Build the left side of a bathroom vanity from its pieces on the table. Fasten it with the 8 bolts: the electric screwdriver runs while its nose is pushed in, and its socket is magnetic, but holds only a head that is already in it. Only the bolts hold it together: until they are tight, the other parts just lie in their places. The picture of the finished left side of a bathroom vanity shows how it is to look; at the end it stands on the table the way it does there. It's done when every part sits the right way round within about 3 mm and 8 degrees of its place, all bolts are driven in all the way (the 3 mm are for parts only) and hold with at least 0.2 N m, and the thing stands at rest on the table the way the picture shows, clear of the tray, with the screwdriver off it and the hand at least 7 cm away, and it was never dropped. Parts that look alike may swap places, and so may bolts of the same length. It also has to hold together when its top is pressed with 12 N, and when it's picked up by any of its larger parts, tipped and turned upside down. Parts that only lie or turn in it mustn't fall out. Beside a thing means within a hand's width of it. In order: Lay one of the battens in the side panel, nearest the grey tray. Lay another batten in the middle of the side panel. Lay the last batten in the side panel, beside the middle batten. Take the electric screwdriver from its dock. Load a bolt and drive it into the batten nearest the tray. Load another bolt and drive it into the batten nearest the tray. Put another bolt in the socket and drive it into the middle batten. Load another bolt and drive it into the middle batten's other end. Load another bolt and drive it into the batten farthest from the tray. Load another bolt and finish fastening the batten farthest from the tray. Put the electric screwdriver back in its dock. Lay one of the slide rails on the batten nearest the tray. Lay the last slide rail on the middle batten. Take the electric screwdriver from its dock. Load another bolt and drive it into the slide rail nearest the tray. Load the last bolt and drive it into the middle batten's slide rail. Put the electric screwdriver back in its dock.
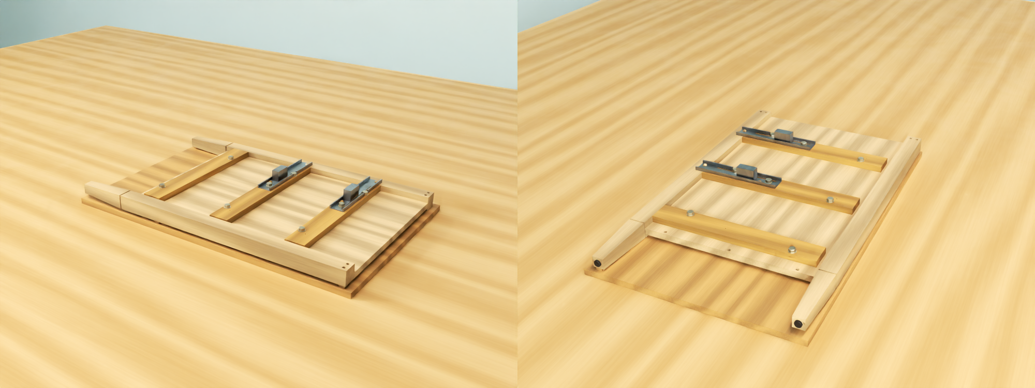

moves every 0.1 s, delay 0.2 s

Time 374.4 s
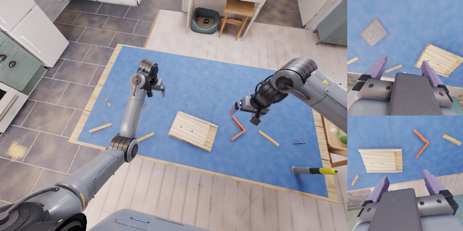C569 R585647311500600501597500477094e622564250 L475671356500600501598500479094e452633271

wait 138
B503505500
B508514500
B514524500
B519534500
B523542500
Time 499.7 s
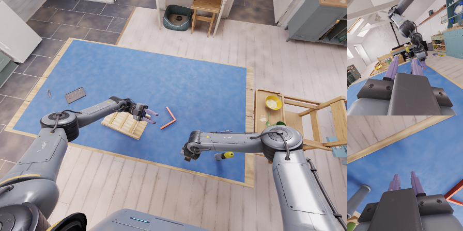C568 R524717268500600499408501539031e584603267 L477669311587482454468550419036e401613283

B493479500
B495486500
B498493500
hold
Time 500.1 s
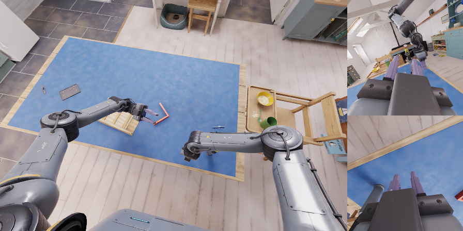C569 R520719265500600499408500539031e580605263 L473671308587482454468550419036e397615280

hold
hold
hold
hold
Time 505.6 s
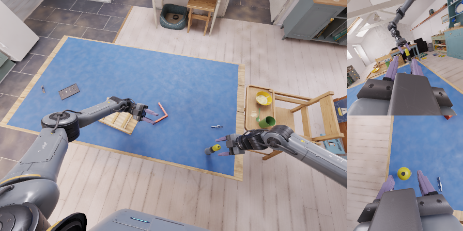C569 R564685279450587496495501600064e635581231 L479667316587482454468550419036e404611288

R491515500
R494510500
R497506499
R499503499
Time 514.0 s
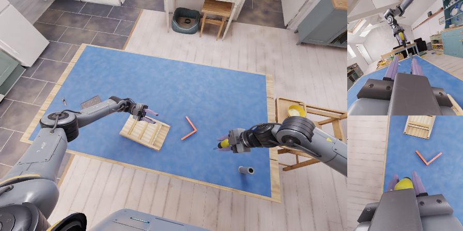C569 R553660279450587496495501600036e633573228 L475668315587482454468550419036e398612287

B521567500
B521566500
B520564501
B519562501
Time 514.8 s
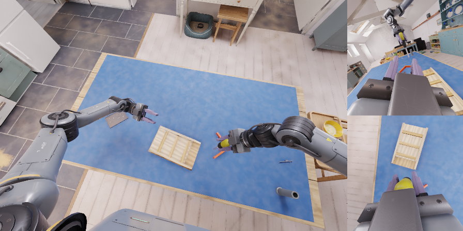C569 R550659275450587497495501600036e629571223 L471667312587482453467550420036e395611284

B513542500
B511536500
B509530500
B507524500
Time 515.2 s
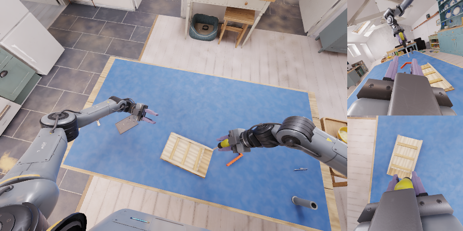C568 R552661277450587496495501600036e631573226 L473669313587482454468550419036e397613285

B506518500
B504512500
hold
hold
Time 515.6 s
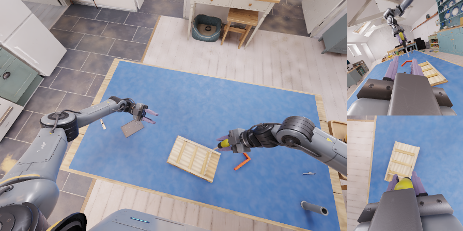C569 R555664276450587496495501600036e635576225 L476672313587482454468550419036e400616284

hold
hold
hold
hold
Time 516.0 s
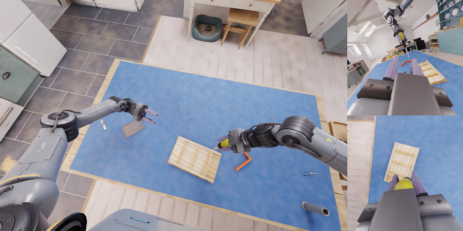C568 R555656272450587496495501600036e635568221 L476664309587482454468550419036e400608281

hold
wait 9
R498499501500501500500 L499503500501500502503
R492498503500504499500 L495508499503500506500
R484497506500508499500 L490515498506500511510
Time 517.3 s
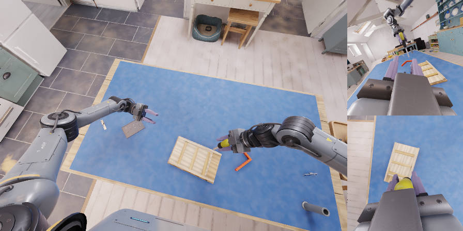C568 R555656273450587496495501600036e635568221 L476664309587482454468550419036e400608280

R474496509500513499500 L485525498510500518500
R467495511500517498500 L482531498512500523507
R461494513500519498500 L478534498514500526500
R459494514500519499500e483504533 L476535498514500527508
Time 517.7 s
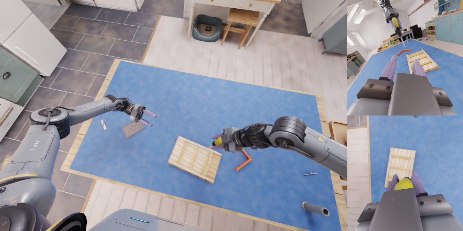C568 R546655276452588504510501599036e633569225 L471672308588506454457551425052e396602282

R459494515500520500500 L476535498514500527500
R460494515500520500500 L476535497514500527508
R461494514500520501500 L475533498515500527500
R462495513501519501500 L474533499515500527507
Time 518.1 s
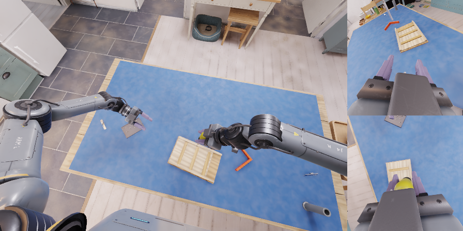C568 R528651282457588518540501592036e626571239 L462687307577550460438544435068e389591283

R463493513501518501500 L474533500514500527500
R468493511501516502500 L474532501514500527508e504493504
R478495508501511502500 L474531501514500527500
R488498504501506501500 L475530500514500526507
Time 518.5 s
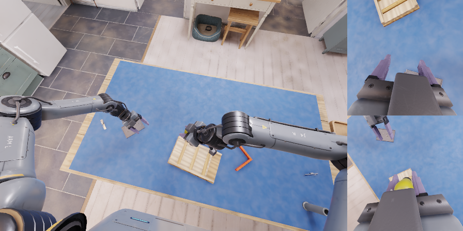C568 R511649288462587531564501577036e612574255 L450702306549583475423528442083e386585283

R496499501 L474530499514500526500e510512503
L478525500512500522503
L485517500509500516500
L491509501506500509500
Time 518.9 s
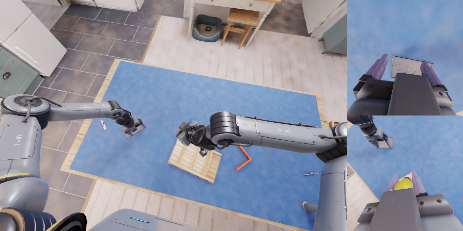C568 R506649290464586535570501571036e605575260 L439716306513599494416508446094e389587285

L496504500502500504500
hold
L501500501
hold
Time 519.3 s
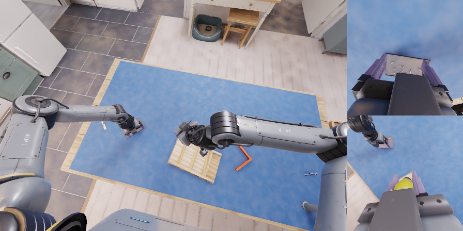C568 R506649290464586535570501572036e605575260 L435720306501600500416501446094e393590286

hold
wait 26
L500500500500497500500
L499500501500492500495
L497500501500485500500
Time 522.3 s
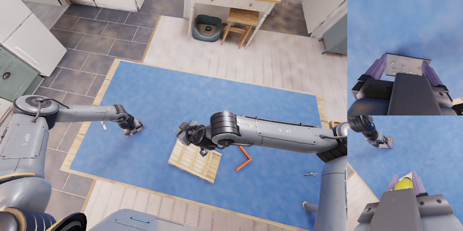C568 R506649290464586535570501572036e605575260 L435720306501600500416501446094e393590286

L496499501500477500490
L496498501500473500500
L496498502500472500496
L496498502499471500500
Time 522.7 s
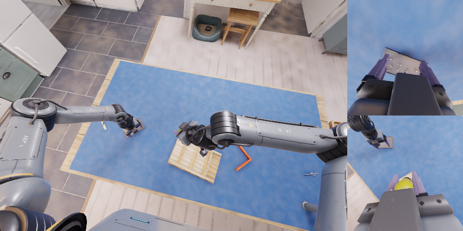C568 R506649290464586535570501572036e605575260 L434719306501600500434501425084e391591285

L496498502499470500496
L496499502500470500500
L495499501500471500495e495502495
L495499500499471500500
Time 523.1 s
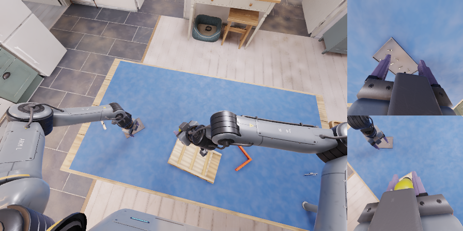C568 R506649290464586535570501572036e605575260 L432718307501600500474500403076e388593282

L496498502500470500496
L496498502500470500500
L496498501499471500496
L497498502499471500500
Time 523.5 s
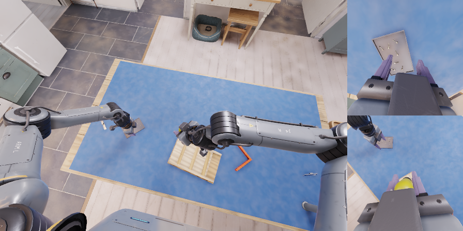C568 R506649290464586535570501572036e605575260 L430718308501600500520500402067e386595279

R500499500 L497498502500470500495e497501497
L496499501500470500500
L495499501499471500496
L495498501499471501500
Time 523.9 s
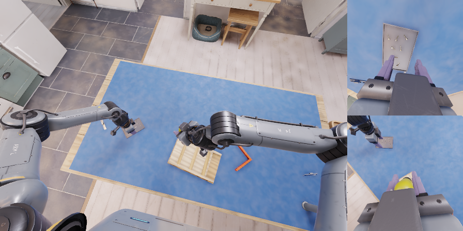C568 R506649290464586535570501572036e605575260 L428717309502600500561499421058e384596277

L496497502499471501496
L497498502499470500500
L496499502499470500495
L496499501500471501500
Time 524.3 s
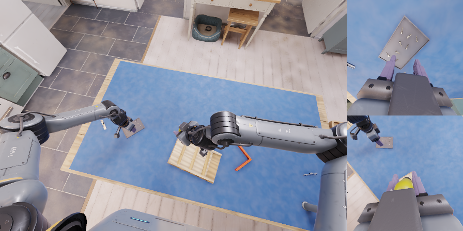C568 R506649290464586535570501572036e605575260 L426716309501600499590498456050e382597275

L496498501500471501496e498500497
L496498502499471500500
L496498503499470500496
L496500501499471501500
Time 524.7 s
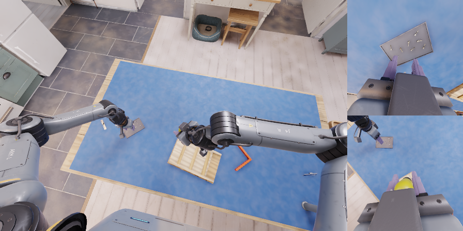C568 R506649290464586535570501572036e605575260 L424716310502600498600498500041e381599273

L496501501500473501500
L497506501500479501500
L498513500499487500500
L500515500500493500500
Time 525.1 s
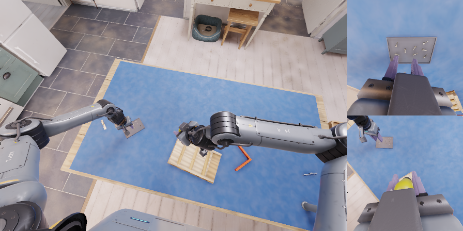C568 R506650290464586535570501572036e605575260 L422716310501600498591500542037e380601271

L500512500500497500503
L500507500500500500500
hold
hold
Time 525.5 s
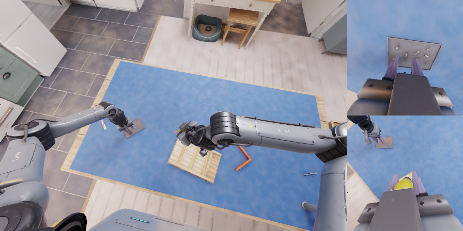C568 R506650290464586535570501572036e605575260 L422722310502600497586500550037e383604270

L500499500500500500503
L500500500500500500496
hold
hold
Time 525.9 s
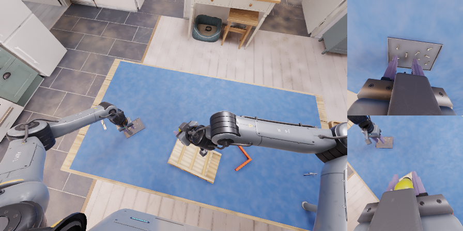C568 R506650290464586535570501572036e605575260 L422722310502600497587500550040e383604270

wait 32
L500500500500500500493
L500501500
L501503500500501500478
L501506500
L501509500500501500482
